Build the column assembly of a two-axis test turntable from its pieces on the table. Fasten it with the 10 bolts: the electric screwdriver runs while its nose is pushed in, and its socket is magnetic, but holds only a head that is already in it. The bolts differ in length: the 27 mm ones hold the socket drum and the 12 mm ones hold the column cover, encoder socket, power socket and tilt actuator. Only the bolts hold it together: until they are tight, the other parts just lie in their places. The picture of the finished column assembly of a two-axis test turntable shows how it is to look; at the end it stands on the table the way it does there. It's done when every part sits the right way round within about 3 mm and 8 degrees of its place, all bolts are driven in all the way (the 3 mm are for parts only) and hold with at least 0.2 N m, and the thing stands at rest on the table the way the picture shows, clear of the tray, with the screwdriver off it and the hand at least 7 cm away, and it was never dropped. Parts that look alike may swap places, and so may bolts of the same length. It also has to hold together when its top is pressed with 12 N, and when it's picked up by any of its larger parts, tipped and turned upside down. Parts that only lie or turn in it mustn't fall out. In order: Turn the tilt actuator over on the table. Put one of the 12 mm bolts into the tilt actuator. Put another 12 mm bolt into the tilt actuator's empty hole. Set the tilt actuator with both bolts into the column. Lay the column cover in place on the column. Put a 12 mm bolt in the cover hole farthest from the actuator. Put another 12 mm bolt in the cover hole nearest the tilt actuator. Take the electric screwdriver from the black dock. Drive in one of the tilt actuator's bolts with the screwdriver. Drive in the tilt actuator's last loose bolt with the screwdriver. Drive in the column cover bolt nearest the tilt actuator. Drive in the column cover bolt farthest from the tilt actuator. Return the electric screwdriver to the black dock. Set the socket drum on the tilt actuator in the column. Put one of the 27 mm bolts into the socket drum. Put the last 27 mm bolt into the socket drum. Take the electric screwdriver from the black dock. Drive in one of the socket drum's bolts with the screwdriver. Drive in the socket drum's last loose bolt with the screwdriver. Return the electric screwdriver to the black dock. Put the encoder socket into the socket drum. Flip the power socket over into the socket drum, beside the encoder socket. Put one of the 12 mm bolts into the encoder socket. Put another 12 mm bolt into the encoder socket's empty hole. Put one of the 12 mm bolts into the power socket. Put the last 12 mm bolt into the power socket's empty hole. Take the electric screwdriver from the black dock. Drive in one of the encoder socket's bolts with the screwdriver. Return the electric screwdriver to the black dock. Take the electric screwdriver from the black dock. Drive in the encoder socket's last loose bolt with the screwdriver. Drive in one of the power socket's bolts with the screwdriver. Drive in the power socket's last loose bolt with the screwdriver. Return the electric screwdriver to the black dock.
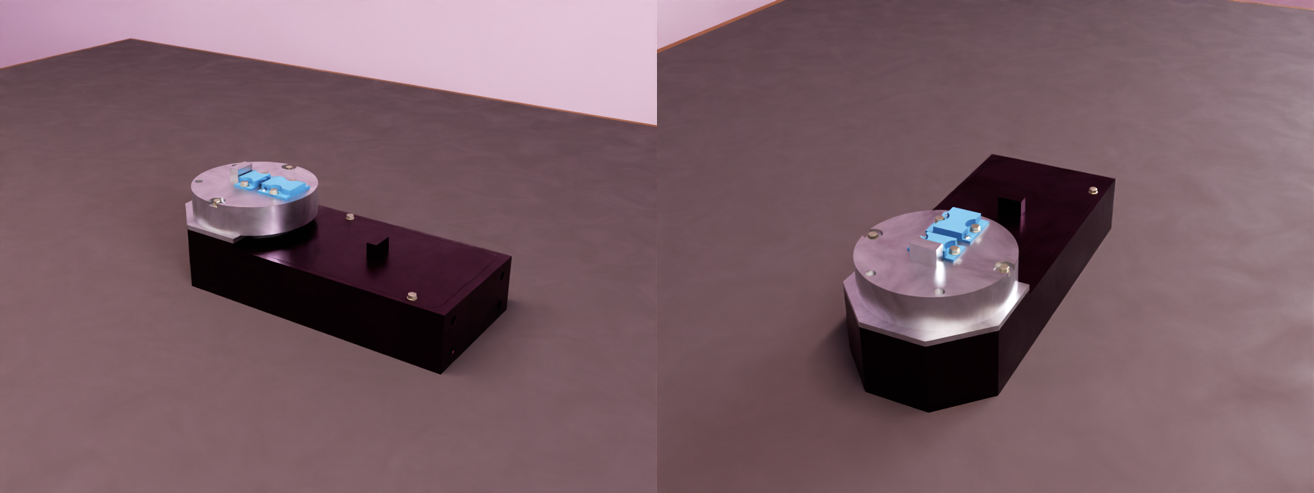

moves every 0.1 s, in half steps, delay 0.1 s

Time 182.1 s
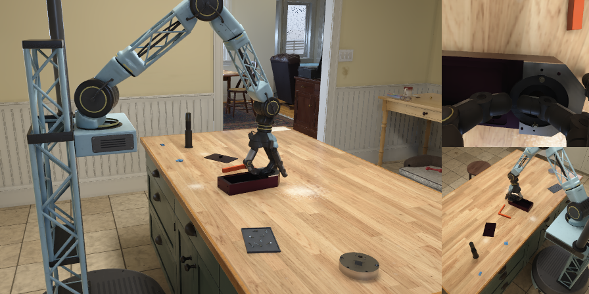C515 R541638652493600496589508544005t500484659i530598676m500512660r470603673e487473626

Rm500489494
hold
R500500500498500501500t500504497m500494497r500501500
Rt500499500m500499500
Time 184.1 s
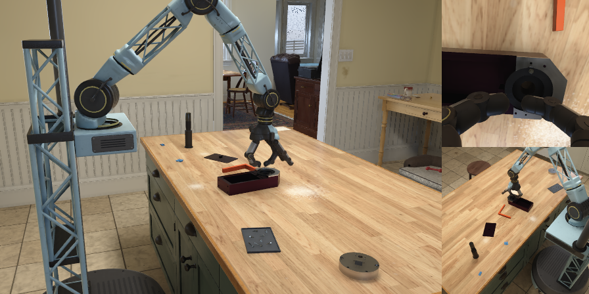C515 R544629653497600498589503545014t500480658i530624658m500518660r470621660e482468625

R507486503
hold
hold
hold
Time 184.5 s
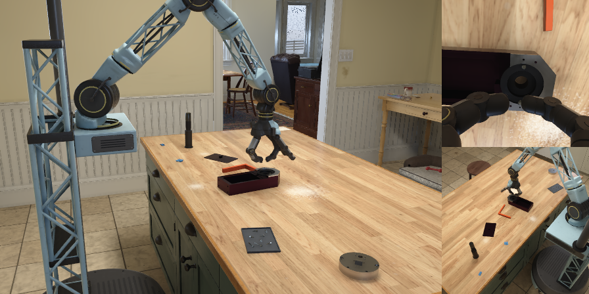C515 R546625654500600500589500545014t500480658i530624657m500518660r470620661e480466623

hold
hold
R500498500499500498500
hold
hold
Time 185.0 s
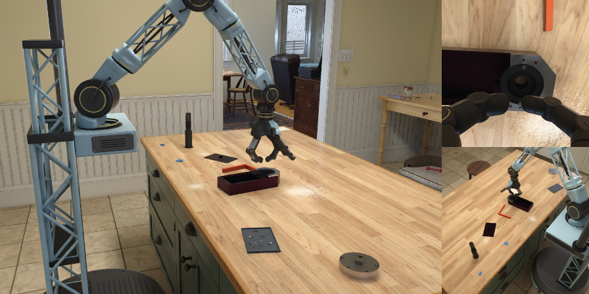C515 R546625654500600500589500545014t500480658i530624657m500518660r470620661e480466623

hold
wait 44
R498500501
R497496507500502500500
R494490513500504500500t500498500m500502500
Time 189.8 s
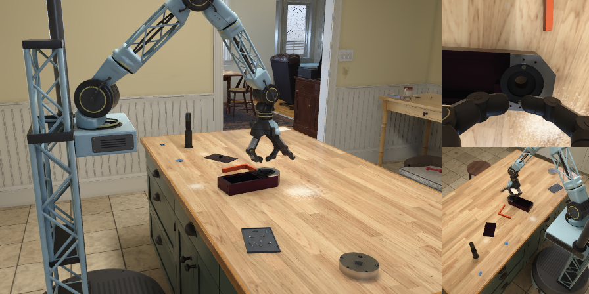C515 R545625654500600499589500545014t500480658i530624657m500518660r470620661e480466624

R487486529500510500500
R480486543500516500500
R469492564500522500500
R461496578500526500500
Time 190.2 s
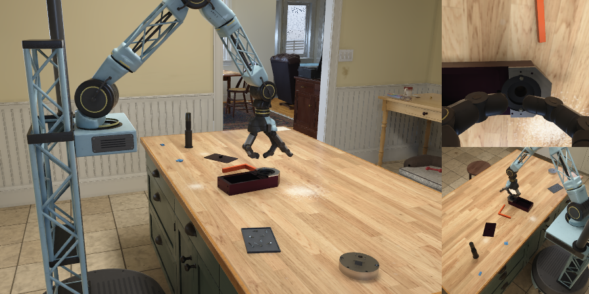C515 R542623661500600499593500537017t500478658i530624657m500519660r470620661e478464628

R458502587500530500500
R458506587500530500500
R456508588500530500500
R455508587500532500500
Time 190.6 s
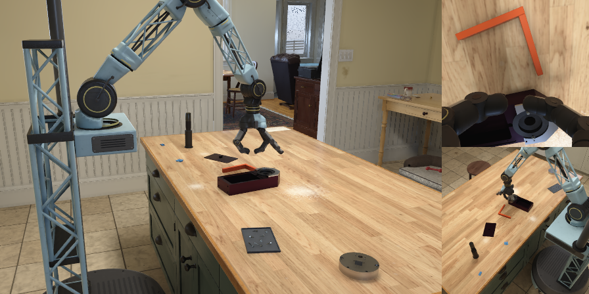C515 R533623679500600499599500516018t500478658i530624657m500520660r470620661e473462641

R454508589500532500500e480504562
R453508592500530500500
R454508589500530500500
R454510589500530500500
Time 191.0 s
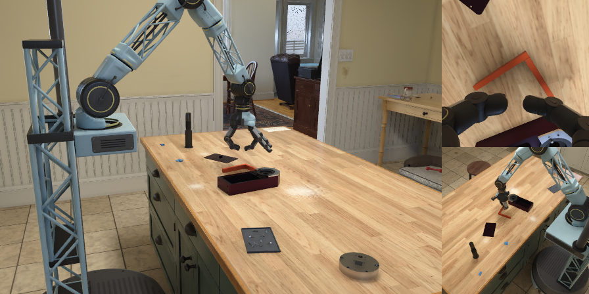C515 R524625698500600499600500492018t500478658i530624657m500520660r470620661e469463655

R454510589500530500500
R454510589502530499500
R455508591502532499500
R455508591500532500500
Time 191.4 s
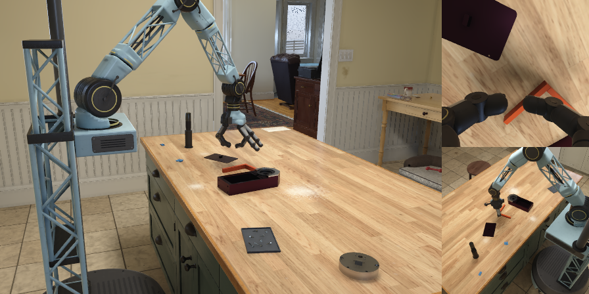C515 R514627717500600500595500470018t500478658i530624657m500520660r470620661e462465670

R458508592500530500500
R457506590500528500500
R462502580502526499500
R468502567502522499500
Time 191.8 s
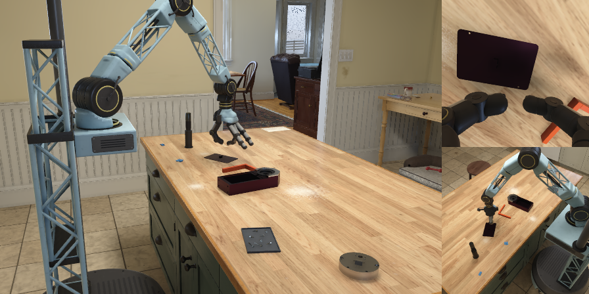C515 R505629736500600499586500449018t500478658i530624657m500520660r470620661e455469684

R477502547500516500500
R484504531500510500500
R493502516502506499500
hold
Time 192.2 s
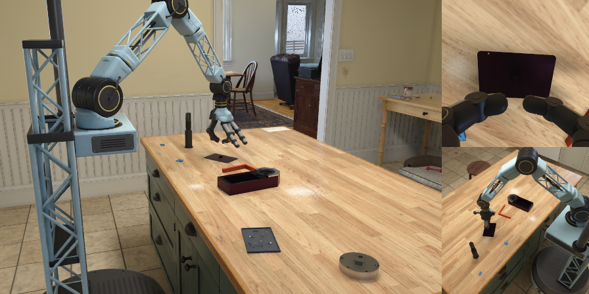C515 R500629746500600499580500440018t500478658i530624657m500520660r470620661e450471691

hold
hold
hold
hold
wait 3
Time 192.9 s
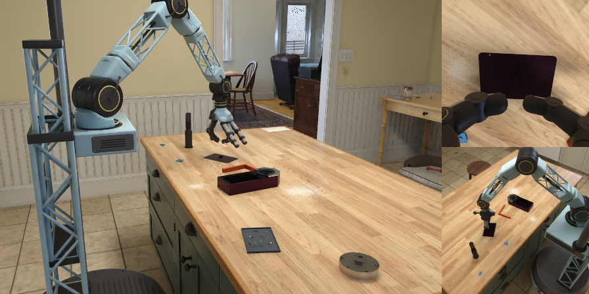C515 R500629746500600500580500440018t500478658i530624657m500520660r470620661e449471691

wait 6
R502504499
R501510497
R501518497
R501528497
R502538499
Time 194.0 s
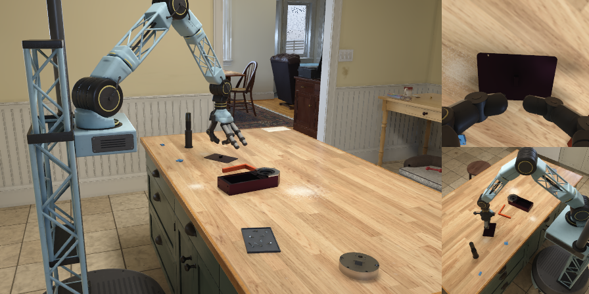C515 R501631745500600500580500440018t500478658i530624657m500520660r470620661e450472692

R503546501
R502546499
R502540499
R500532500
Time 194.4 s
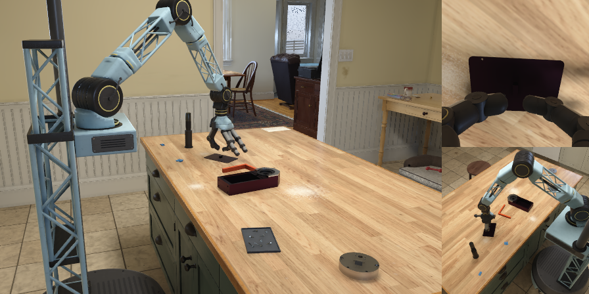C515 R501640745500600500580500440018t500478658i530624657m500520660r470620661e453478695

R500524500
R500518500
R500510500
R500504500
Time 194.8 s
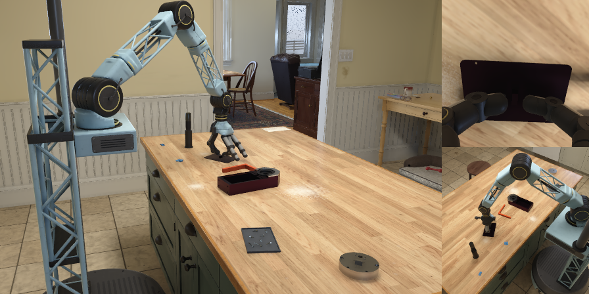C515 R501646745500600500580500440018t500478658i530624657m500520660r470620661e455482698

hold
R500500500
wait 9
Rt500501500m500499500
Rt500505500m500496500
Rt500506500m500494500
hold
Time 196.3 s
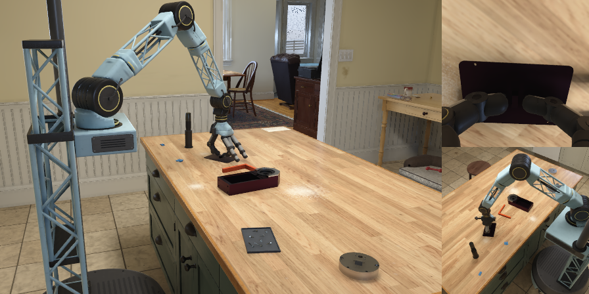C515 R501647745500600500580500440016t500479658i530624657m500519660r470620661e455482698

Rt500504500m500494500
Rt500503500m500494499
Rt500503500m500494500
Rt500504500m500495500
